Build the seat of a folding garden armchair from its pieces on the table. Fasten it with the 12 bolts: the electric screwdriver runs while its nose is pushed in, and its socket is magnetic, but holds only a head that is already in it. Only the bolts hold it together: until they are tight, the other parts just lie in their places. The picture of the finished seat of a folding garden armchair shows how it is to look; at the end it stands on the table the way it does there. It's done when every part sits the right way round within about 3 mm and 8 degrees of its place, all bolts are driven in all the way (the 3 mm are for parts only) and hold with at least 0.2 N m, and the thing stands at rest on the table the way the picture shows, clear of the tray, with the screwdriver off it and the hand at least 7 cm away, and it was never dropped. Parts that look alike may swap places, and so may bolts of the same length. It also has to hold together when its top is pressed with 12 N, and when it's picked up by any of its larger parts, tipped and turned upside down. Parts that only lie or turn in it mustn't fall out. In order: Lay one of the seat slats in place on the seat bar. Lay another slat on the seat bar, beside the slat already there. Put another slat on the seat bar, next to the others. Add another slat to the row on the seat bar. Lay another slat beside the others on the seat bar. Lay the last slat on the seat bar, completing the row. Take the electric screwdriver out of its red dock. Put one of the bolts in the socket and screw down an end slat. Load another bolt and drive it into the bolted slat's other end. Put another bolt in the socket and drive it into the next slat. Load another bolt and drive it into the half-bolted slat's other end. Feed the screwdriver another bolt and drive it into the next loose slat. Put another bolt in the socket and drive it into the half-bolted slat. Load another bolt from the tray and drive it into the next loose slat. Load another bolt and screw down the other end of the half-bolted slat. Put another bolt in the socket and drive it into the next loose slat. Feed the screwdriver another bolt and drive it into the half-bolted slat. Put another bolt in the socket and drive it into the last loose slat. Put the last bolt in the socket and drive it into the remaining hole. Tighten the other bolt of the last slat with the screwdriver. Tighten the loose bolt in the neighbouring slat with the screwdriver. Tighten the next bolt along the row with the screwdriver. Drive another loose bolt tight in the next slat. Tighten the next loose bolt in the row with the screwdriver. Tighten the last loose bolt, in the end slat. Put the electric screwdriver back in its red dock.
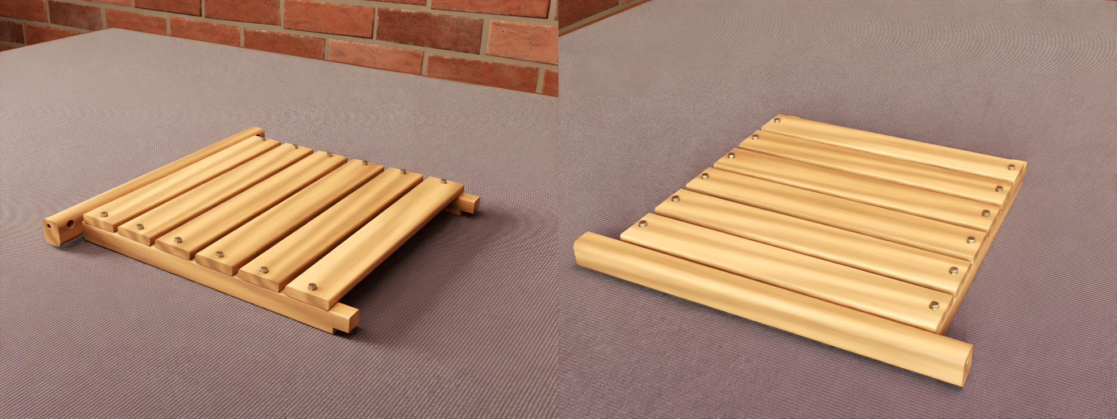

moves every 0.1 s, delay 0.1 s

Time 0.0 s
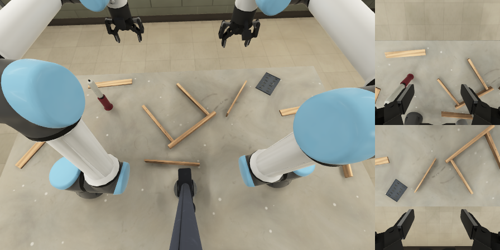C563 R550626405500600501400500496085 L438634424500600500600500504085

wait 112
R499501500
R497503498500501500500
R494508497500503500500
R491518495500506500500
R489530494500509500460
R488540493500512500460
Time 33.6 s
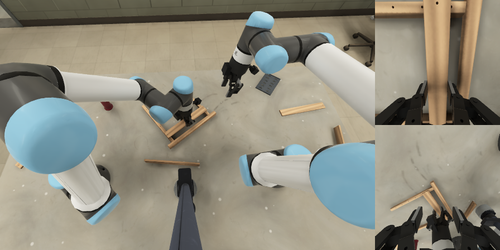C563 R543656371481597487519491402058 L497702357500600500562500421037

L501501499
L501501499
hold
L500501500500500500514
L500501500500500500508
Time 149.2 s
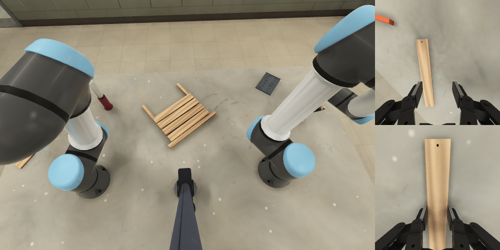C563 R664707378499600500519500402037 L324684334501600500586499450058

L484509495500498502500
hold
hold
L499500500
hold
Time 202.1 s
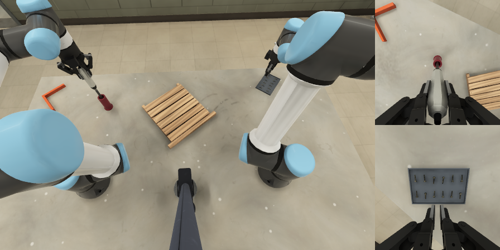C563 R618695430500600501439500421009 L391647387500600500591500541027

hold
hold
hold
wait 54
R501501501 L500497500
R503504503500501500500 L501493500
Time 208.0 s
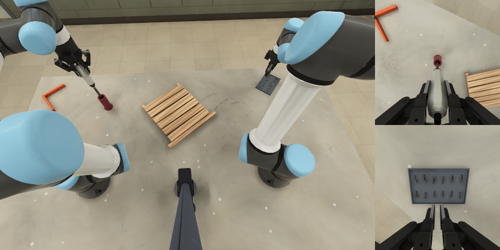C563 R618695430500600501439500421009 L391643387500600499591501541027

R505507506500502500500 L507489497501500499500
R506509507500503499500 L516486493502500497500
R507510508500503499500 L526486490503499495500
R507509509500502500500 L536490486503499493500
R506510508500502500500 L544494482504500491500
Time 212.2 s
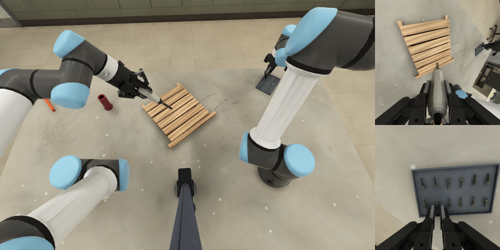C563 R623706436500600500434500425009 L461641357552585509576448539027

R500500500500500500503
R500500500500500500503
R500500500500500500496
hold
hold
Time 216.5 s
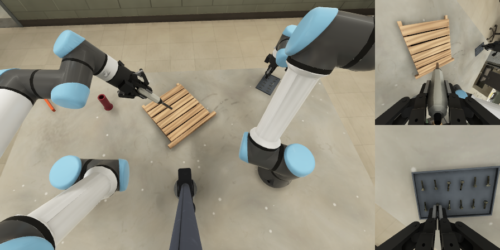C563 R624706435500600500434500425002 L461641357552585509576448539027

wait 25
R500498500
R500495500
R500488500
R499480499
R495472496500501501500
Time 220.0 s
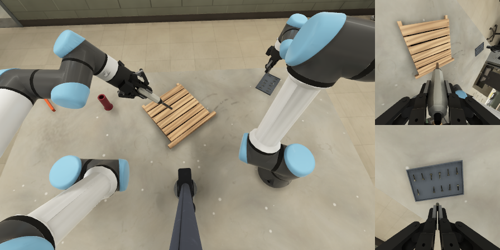C563 R617690431497600502427499431002 L461641357552585509577448539027

R457488473500525511500
R457491473498525511500
R456493474496525512500
R456495474495525513500
R456496474494525513500
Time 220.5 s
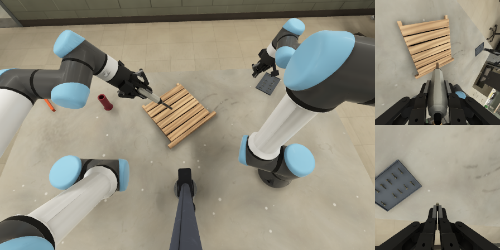C563 R591683417480598507405482474002 L461641357552585509577448539027

R457497474493524513500
R456498473491523512500
R456498473490522512500
R455498473488522513500
R456499473487522513500
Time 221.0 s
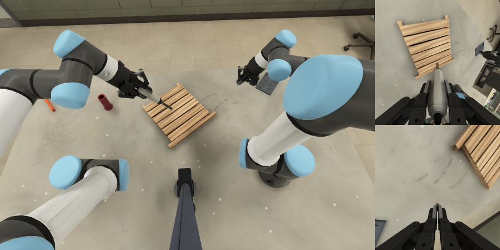C563 R567681402462592507410461521002 L461641357552585509577448539027

R456501473486521512500
R456501473485520511500
R456502473483520511500 L501500500
R456503473482519511500 L502502500
R455504474481518511500 L505508501
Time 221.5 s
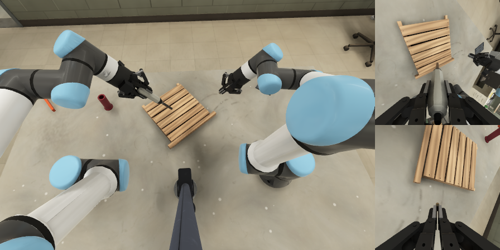C563 R543681388445584503436456564002 L461641357552585509577448539027

R456505474481517510500 L509514501
R457506473480516509500 L511517501501499500500
R456507472479516508500 L510516501
R456509473478515508500 L508513501
R458511476480513507500 L506509501
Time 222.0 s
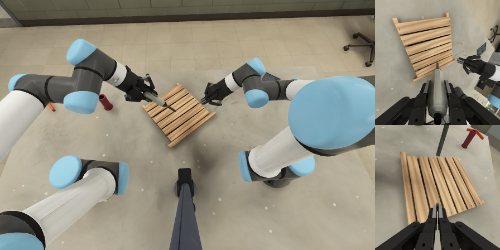C563 R518684374432573494468478592002 L465648358552585510576449539027

R464513480485509505500 L504505500
R469514484490505504500 L502503500
R477513490495503503500 L502501501
R484511495 L502501500
R491508498 L501501500
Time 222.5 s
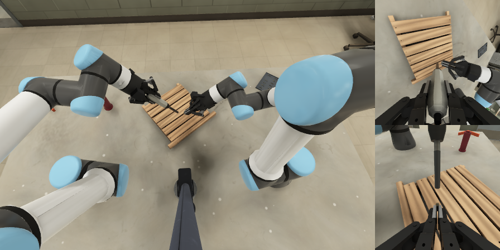C563 R501690365425565487482499598002 L467651358552585510576449539027

R495505499
hold
hold
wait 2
R499500500
hold
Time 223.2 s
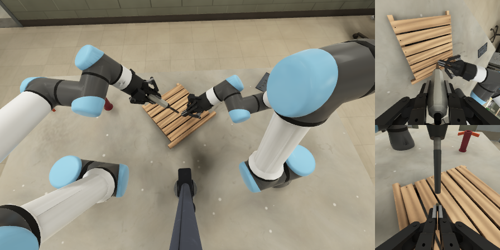C563 R497693364424564488483499599002 L468652358552585510576448539027

R500500500
hold
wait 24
L500499500501502500500
L500499500505508500500
L499500500509515501500
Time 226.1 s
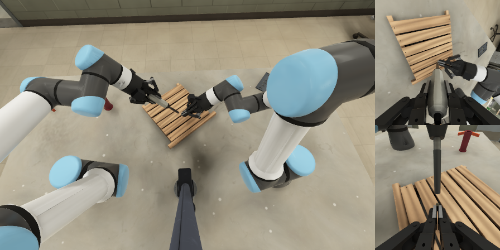C563 R497693364424564488483499599002 L468652358552585510577448536027

L499500500513521502500
L499500500516526503500
L500499500518528503500
L500499500518528503500
L500499500517528503500
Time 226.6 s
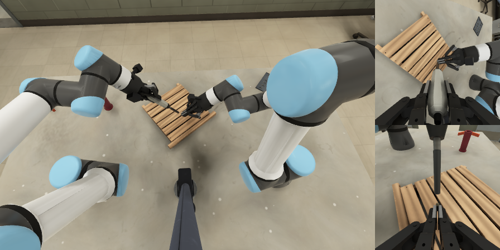C563 R497693364424564488483499599002 L468652358553584510584449484027

L500500500517528503500
L500500500518528503500
L499499500518527503500
L499499500516525503500
L500499500513521503500
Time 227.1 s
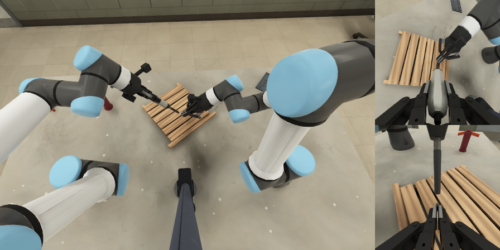C563 R497693364424564488483499599002 L467652358554584510563468430027

L500499500508513502500
L500499500504506500500
hold
hold
L500500500500500500500
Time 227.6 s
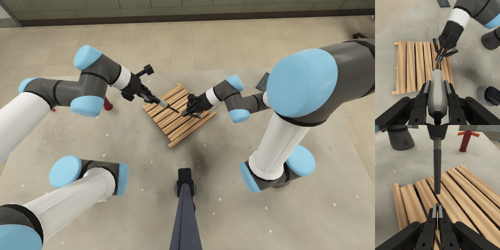C563 R497693364424564488483499599002 L467652358554584510550477417027

hold
L500499500
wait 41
L500500500
L501501500
L502502500
L503503501
L503503501
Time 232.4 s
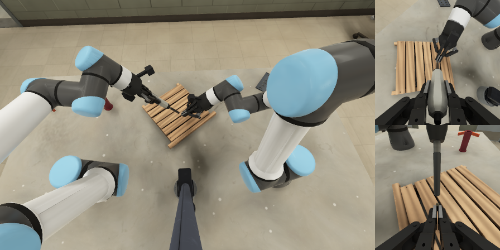C563 R497693364424564488483499599002 L468653358554584509550477417027

L502503500
L502503500
L503503501
L503503501
L502502500
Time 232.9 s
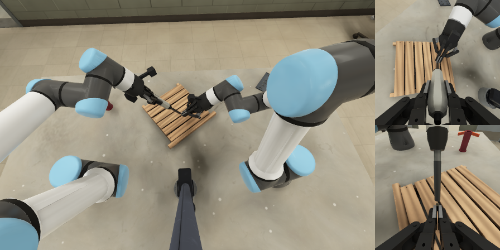C563 R497693364424564488483499599002 L470655359554584509550477417027

L501501500
L501501500
L501502500
L501501501500499500500
L500500501495492499500
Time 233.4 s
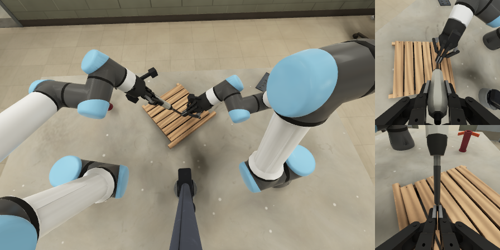C563 R497693364424564488483499599002 L470656359554584509550477417027

L501500500489482497500
L501500499484474496500
L500500499482471496500
L500500499486476497500
L500500500492487498500
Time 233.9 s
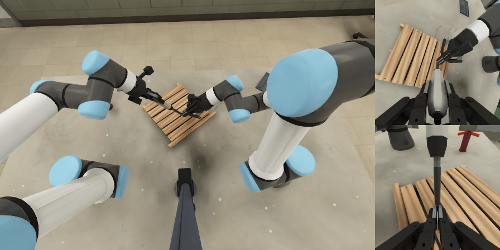C563 R497693364424564488483499599002 L471657359554584510576458451027

L500500500503506501500
L500500501516525503500
L500500500523537504500
R500499500 L500500501525539505500
L500500501525540505500
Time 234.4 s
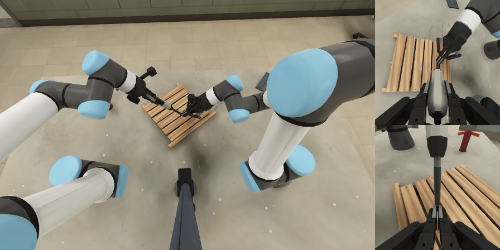C563 R497693364424564488483499599002 L471657359554584510555474421027

L500500501525540505500
L500500500520532504500
L500499500513520503500
L500499500502503500500
L500500500491486498500
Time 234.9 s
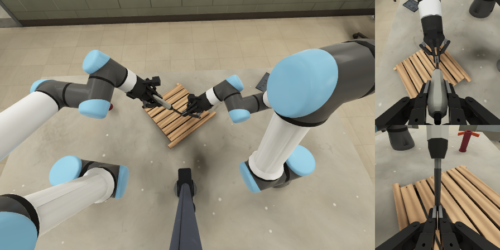C563 R497693364424564488483499599002 L471657359554584509505507400027

L500500499485477497500
L500500499484474497500
L500500499485477497500
L500500500488482498500
L500500500493489499500
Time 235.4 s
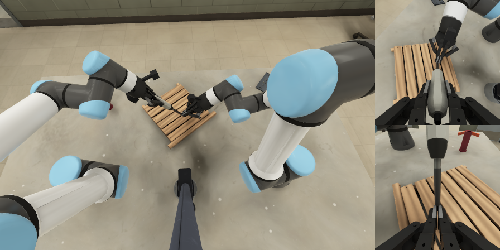C563 R497693364424564488483499599002 L471657359554584510544482412027

L500500500497495499500
hold
hold
hold
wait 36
R500500500499500500514
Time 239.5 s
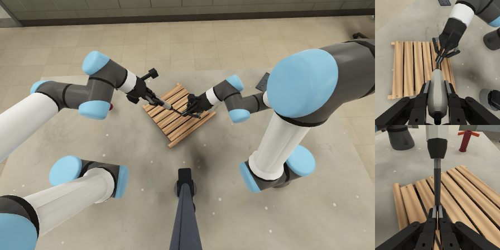C563 R497693364424564488483499599002 L471657359554584510550477417027

R500500500499500500509
R500500500500500500500
hold
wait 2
R501500500 L500498500
R503498501
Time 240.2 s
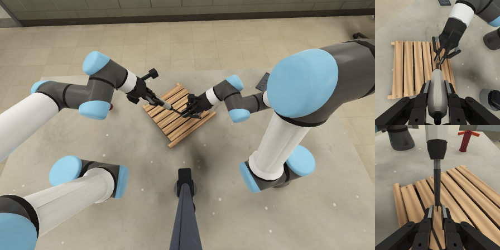C563 R497693364424564487483500599015 L471657359554584510550477417027

R506494501 L499497500
R511489502 L496494499
R516483504 L495490498499499500500
R523478506500501499500 L495488496497497501500
R529476510500502497500 L496488495494494503500
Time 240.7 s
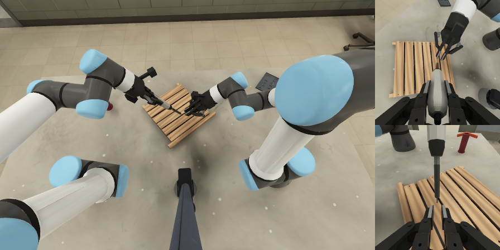C563 R502688365424564488483499599015 L469655359554584510551477417027

R535478514499504495500 L499489493490488505500
R539483518498506492500 L503492492486483506500
R543487521498509489500 L505494492484480507500
R545492523498510487500 L505495492484477509500
R546495524497510487500 L506496491486476510500
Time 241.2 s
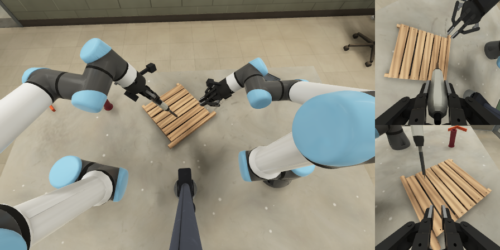C563 R521678372430571494494502600015 L470650355543590504572468438027

R546497524497511488495 L507497489488475510500
R547499524497511487500 L508498488489474511500
R547501524497511487500 L508498487490473511500
R547502524497512487500 L509500485492473511500
R547503524497512487500 L509501484495473511500
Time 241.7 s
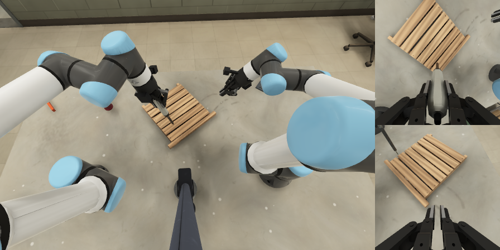C563 R547676385446584502515507599010 L473649348523597499597477488027

R546504525497512488500 L509502484497473511500
R546506525497512488500 L509503483499475510500
R547507526497512488500 L507505485500480508500
R547508526496511488500 L505505488500486505500
R546509525496511488500 L502505492500492503500
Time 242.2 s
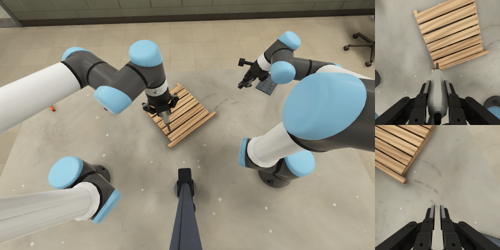C563 R572679398466594506538508592010 L478651340503600501594497534027

R547510524497512488500 L501504496
R546511523497513488500 L500503499500499500500
R546513524497512488500 L500502499
R544516524497511488500 L500501500
R541520522497511489500 L500501500
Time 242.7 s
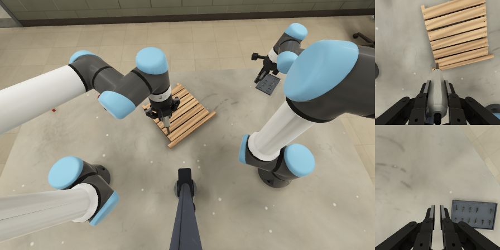C563 R597684410486599504558505581010 L478653337500600502591499541027

R536524519497510491500
R528525515498507493500 L500500500
R518523510 L500501500
R510519506 L500501500
R504514502501501498500 L500501500
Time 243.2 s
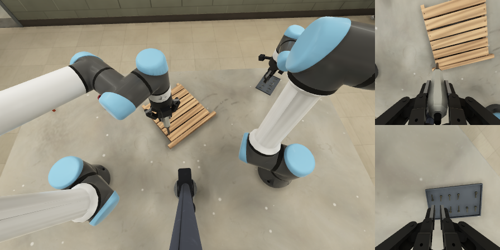C563 R614696418499600500570501572010 L478654337500600502591499541027

R501508501 L500501500
L500501500
R500501500500500500500 L500501500
hold
L500500500
